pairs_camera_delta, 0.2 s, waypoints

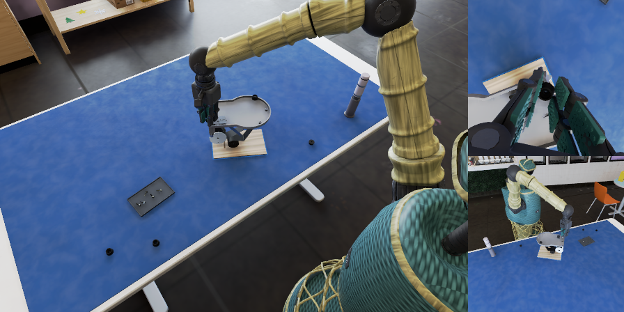R -89 -138 1068, 0 62 79, -84 -42 33, 19. Base. Camera 981, 0 -61 -79

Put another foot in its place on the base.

position x=+3 y=-4 z=+2 grip=-8
